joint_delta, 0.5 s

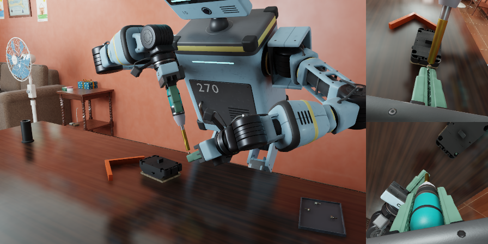R joints 119 12 -76 92 -89 84 125, 492 71 219, 4 35 -94, -69 -67 -28, 35. L joints 94 50 -77 93 -49 59 -78, 501 129 90, -14 -85 -51, -99 16 0, 2. Torso joints 365. Base. Camera 1237 604 414, -80 -55 -25, -57 82 -1

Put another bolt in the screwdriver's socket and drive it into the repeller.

R495497496498494494500465 L500500500500500499500499
